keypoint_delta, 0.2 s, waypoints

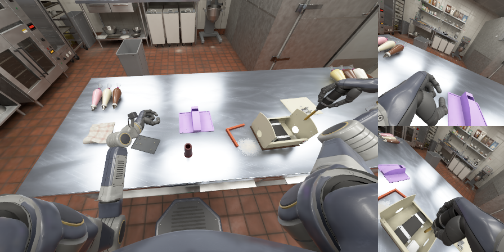R 592 376 403, -11 99 1, -41 -6 91, 25, tips 15 29 123, 24 67 125, 6 71 124, -10 43 56, -21 42 51. L -160 510 435, 76 49 42, 49 0 -87, 3, tips 18 -34 106, 18 -60 108, 6 -44 74, -10 -41 65, -21 -39 60. Base. Camera 673, 0 80 59, 100 0 0

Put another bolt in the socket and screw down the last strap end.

R506530493494500514507502487t502530488i499490498m500482492r499500500l501499500 L499500500499500504503500496t500500500i500501500m500500500r500500500l500500500 B500500500
